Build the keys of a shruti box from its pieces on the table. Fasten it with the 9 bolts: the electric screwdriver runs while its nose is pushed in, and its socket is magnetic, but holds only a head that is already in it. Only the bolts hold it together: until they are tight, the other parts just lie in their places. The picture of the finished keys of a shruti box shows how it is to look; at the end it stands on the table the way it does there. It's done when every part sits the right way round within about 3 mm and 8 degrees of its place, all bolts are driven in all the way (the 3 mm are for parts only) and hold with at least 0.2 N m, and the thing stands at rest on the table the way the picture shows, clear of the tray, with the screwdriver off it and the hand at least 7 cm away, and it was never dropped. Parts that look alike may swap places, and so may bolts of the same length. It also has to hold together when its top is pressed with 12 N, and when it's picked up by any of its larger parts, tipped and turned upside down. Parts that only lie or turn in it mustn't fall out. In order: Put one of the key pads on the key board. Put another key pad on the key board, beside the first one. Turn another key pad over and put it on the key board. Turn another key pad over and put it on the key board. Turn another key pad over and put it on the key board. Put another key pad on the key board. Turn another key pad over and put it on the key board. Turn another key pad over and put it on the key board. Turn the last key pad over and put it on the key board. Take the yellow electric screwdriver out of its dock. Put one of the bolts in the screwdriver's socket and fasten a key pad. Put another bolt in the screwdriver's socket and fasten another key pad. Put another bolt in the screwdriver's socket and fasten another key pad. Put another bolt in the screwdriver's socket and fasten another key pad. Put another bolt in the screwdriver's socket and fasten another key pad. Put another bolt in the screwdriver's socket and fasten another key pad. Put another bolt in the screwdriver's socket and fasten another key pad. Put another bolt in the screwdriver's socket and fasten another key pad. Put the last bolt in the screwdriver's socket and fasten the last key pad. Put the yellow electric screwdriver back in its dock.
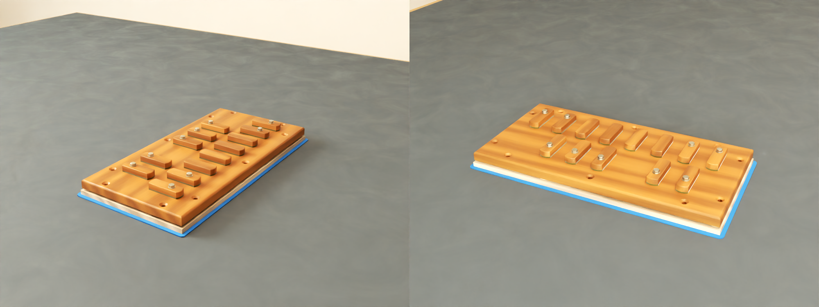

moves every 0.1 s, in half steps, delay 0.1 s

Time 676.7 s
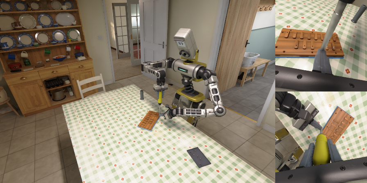C528 R543666528500600499404499472032e516617595 L542712529434551555564499577000e648673481

hold
hold
hold
hold
hold
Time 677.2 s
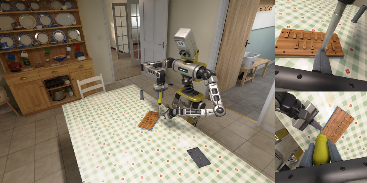C528 R543666528500600499404500472032e516617595 L542712529434551555564499577000e648673481

hold
R500498500500500500500
hold
hold
hold
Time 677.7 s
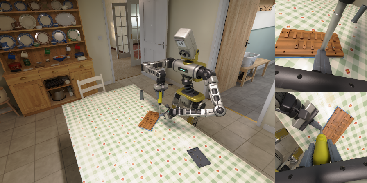C528 R543666528499600499404499472032e516617595 L542712529434551555564499577000e648673481

hold
hold
hold
hold
hold
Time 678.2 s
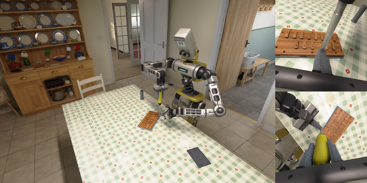C528 R543666528500600499404499472032e516617595 L542712529434552555564499577000e648673481

hold
hold
hold
hold
hold
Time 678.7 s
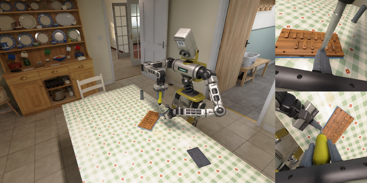C528 R543666528500600499404499472032e516617595 L542712529434551555564499577000e648673481

hold
hold
hold
hold
hold
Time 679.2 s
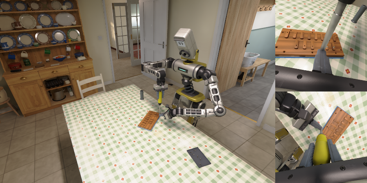C528 R543666528499600499404499472032e516617595 L542712529434551555564499577000e648673481

hold
hold
hold
hold
hold
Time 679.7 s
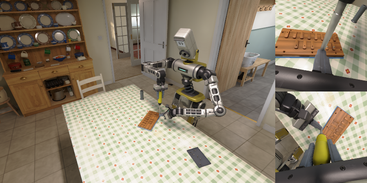C528 R543666528499600499404499472032e516617595 L542712529434552555564499577000e648673481

hold
hold
hold
hold
hold
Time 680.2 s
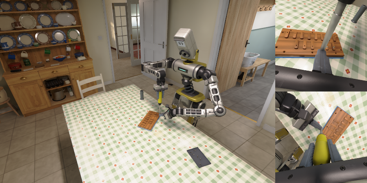C528 R543666528499600499404499472032e516617595 L542712529434552555564499577000e648673481

hold
hold
hold
hold
hold
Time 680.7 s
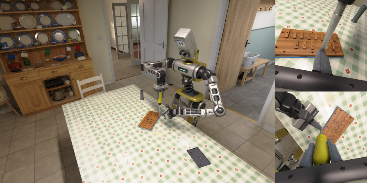C528 R543666528499600499404499472032e516617595 L542712529434552555564499577000e648673481

hold
hold
hold
hold
hold
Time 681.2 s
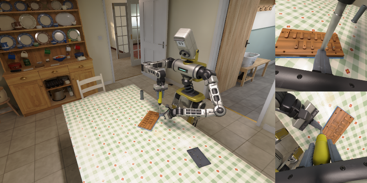C528 R543666528499600499404499472032e516617595 L542712529434552555564499577000e648673481

hold
hold
hold
hold
hold
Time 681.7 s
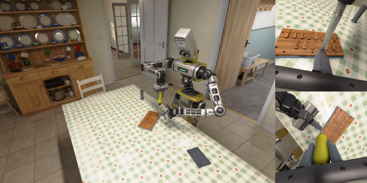C528 R543666528499600499404499472032e516617595 L542712529434552555564499577000e648673481

hold
hold
hold
hold
hold
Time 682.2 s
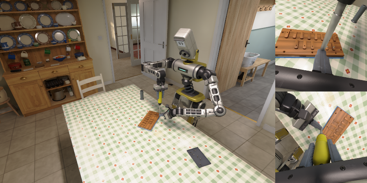C528 R543666528499600499404499472032e516617595 L542712529434552555564499577000e648673481

hold
hold
hold
hold
hold
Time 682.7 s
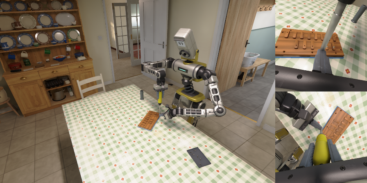C528 R543666528499600499404499472032e516617595 L542712529434552555564499577000e648673481

hold
hold
hold
hold
hold
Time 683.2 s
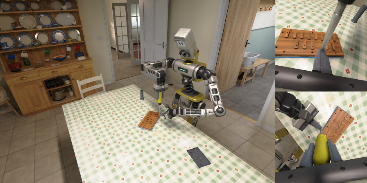C528 R543666528499600499404499472032e516617595 L542712529434552555564499577000e648673481

hold
hold
hold
hold
hold
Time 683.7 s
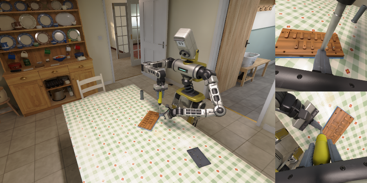C528 R543666528500600499404499472032e516617595 L542712529434551555564499577000e648673481

hold
hold
hold
hold
hold
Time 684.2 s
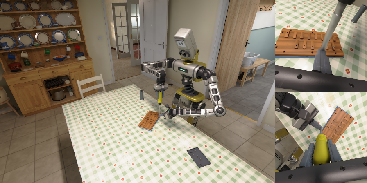C528 R543666528499600499404499472032e516617595 L542712529434552555564499577000e648673481

hold
hold
hold
hold
hold
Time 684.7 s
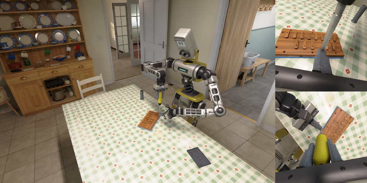C528 R543666528499600499404499472032e516617595 L542712529434551555564499577000e648673481

hold
hold
hold
hold
hold
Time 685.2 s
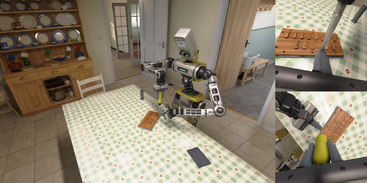C528 R543666528500600499404499472032e516617595 L542712529434551555564499577000e648673481

hold
hold
hold
hold
hold
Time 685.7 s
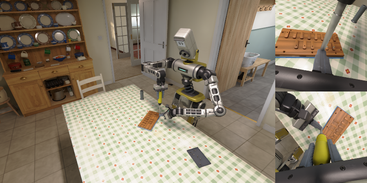C528 R543666528499600499404499472032e516617595 L542712529434552555564499577000e648673481

hold
hold
hold
hold
hold
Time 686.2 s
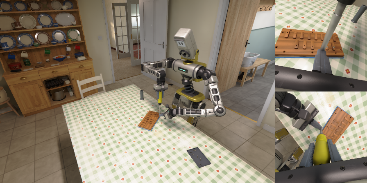C528 R543666528499600499404499472032e516617595 L542712529434552555564499577000e648673481

hold
hold
hold
hold
hold
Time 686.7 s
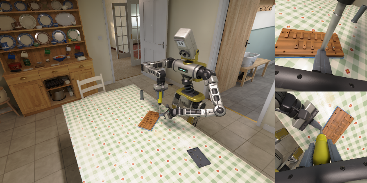C528 R543666528499600499404499472032e516617595 L542712529434551555564499577000e648673481

hold
hold
hold
hold
hold
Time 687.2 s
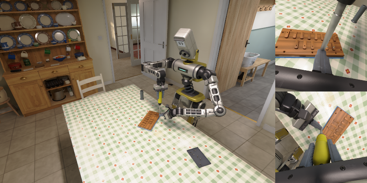C528 R543666528499600499404499472032e516617595 L542712529434551555564499577000e648673481

hold
hold
hold
hold
hold
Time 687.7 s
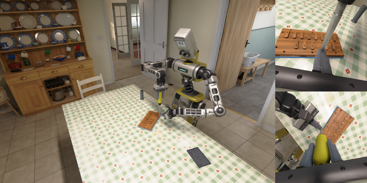C528 R543666528499600499404499472032e516617595 L542712529434552555564499577000e648673481

hold
hold
hold
hold
hold
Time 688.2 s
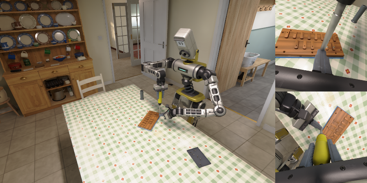C528 R543666528499600499404499472032e516617595 L542712529434551555564499577000e648673481

hold
hold
hold
hold
hold
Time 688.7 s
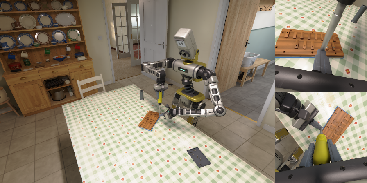C528 R543666528500600499404499472032e516617595 L542712529434551555564499577000e648673481

hold
hold
hold
hold
hold
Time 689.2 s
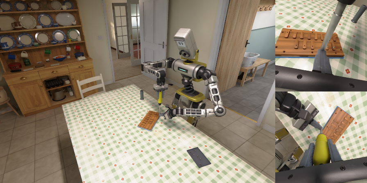C528 R543666528499600499404499472032e516617595 L542712529434552555564499577000e648673481

hold
hold
hold
hold
hold
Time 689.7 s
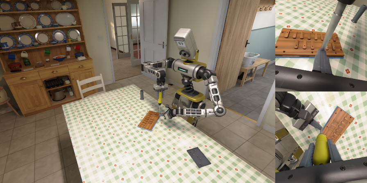C528 R543666528499600499404499472032e516617595 L542712529434552555564499577000e648673481

hold
hold
hold
hold
hold
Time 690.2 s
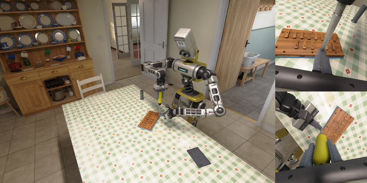C528 R543666528499600499404499472032e516617595 L542712529434551555564499577000e648673481

hold
hold
hold
hold
hold
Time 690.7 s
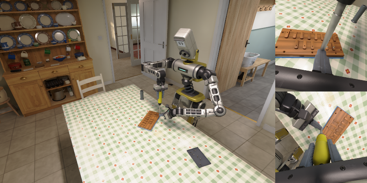C528 R543666528500600499404499472032e516617595 L542712529434551555564499577000e648673481

hold
hold
hold
hold
hold
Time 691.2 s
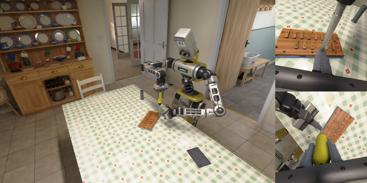C528 R543666528499600499404499472032e516617595 L542712529434551555564499577000e648673481

hold
hold
hold
hold
hold
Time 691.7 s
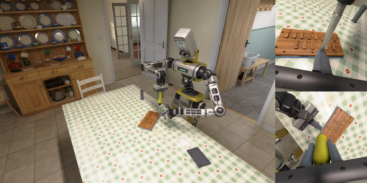C528 R543666528499600499404499472032e516617595 L542712529434552555564499577000e648673481

hold
hold
hold
hold
hold
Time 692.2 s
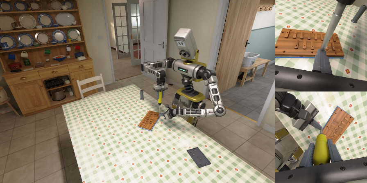C528 R543666528499600499404499472032e516617595 L542712529434551555564499577000e648673481

hold
hold
hold
hold
L500500500500500500515
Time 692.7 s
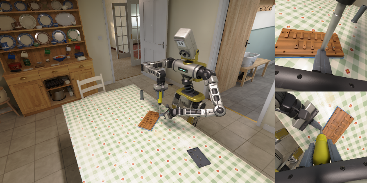C528 R543666528499600499404499472032e516617595 L542712529434551555564499577000e648673481

hold
hold
hold
hold
L510492494
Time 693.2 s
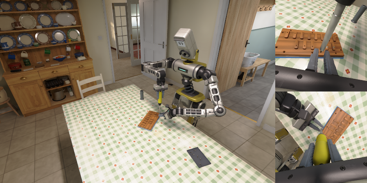C528 R543666528499600499404499472032e516617595 L542712529434551555564499577015e648673481

R498498499 L519484483498502499500
R487506502 L530488459488506499500
R469516506 L537498436478510498500
R443532511 L543506421472514496500
R423544516 L546510411468518495500
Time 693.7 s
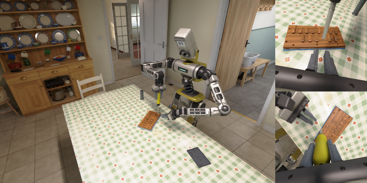C528 R538669529499600499404499472032e515618596 L549710518438558552568507573015e653667477

R438544514502500499500 L545512409464520494500
R469534508 L544510411464522494500
R491518502 L545510407467522493500
L546512405467522493500
L548512405469524493500
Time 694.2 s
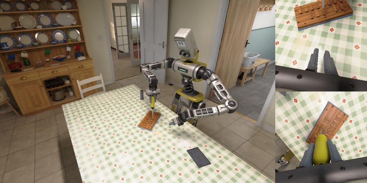C528 R527678531500600500404500471032e513623601 L562713493451576542581523553015e659655470

L551512407469526491500
L547510407470526489500
L543510406470526487500
L544510402472526488500
L549508402472528488500
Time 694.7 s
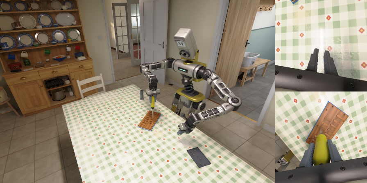C528 R527678531500600500404500472032e513623601 L574716468467590529593527525015e661648468

L553508403475528487500
L553506401475528485500
L552506405475530485500
L550504406476530483500
L547508407478530481500
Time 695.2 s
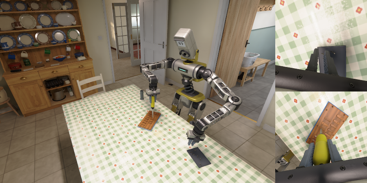C528 R527678531500600500404500472032e513623601 L589718442485598514598516493015e659645466

L542512410480530482500
L534518424483526485500
L526526445487520488500
L517534469
L506536487497504497500
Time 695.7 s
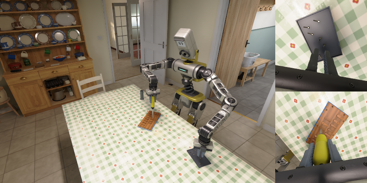C528 R527678531500600500404500472032e513623601 L598723422500600501595501469015e652647465

L501524496
L500508500
R500498500
L500500500
hold
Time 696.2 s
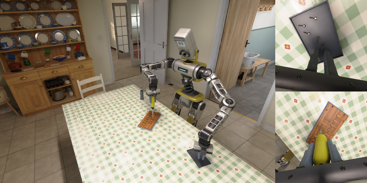C528 R527678531500600500404500472032e513623601 L599727421501600500595500469015e650649466

hold
hold
hold
hold
hold
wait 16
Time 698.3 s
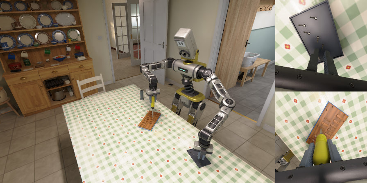C528 R527678531500600500404500472032e513623601 L599727421500600500595500469015e650649466

hold
hold
hold
hold
hold
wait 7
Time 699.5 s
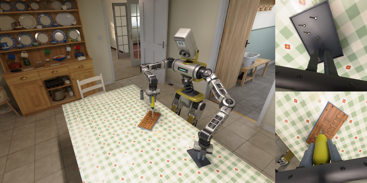C528 R527678531500600500404500472032e513623601 L599727421500600500595500469015e650649466

hold
hold
hold
hold
hold
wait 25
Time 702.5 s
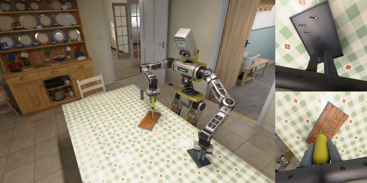C528 R527678531500600500404500472032e513623601 L599727421500600500595500469015e650649466

hold
hold
hold
hold
hold
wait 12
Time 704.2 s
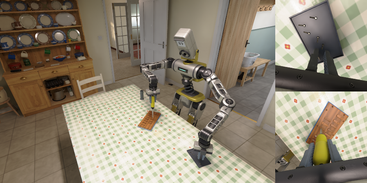C528 R527678531500600500404500472032e513623601 L599727421500600500595500469015e650649466

hold
hold
hold
hold
hold
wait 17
